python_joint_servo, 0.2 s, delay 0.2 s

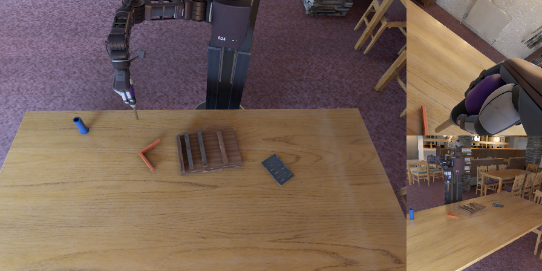R joints 113 55 -104 73 100 -61 10, 606 -307 415, -1 9 -100, 99 16 1, 22, tips 13 22 104, 20 56 105, 5 58 105, -8 36 47, -18 35 43. Torso joints 728. Base. Camera 1180 94 1180, -52 -10 -85, -22 98 2
arm.servo_j([1.967, 0.956, -1.820, 1.275, 1.747, -1.056, 0.182])
arm.gripper.move(0.022)
arm.move_thumb(0.013, 0.022, 0.104)
arm.move_index(0.020, 0.056, 0.105)
arm.move_middle(0.005, 0.058, 0.105)
arm.move_ring(-0.008, 0.036, 0.047)
arm.move_little(-0.018, 0.035, 0.043)
torso.move(0.728)
base.move(0.000, 0.000, 0.000)

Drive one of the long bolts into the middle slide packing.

arm.servo_j([1.969, 0.957, -1.819, 1.274, 1.748, -1.058, 0.182])
arm.gripper.move(0.008)
arm.move_thumb(0.015, 0.037, 0.100)
arm.move_index(0.018, 0.049, 0.103)
arm.move_middle(0.005, 0.052, 0.103)
base.move(0.007, 0.125, 0.000)
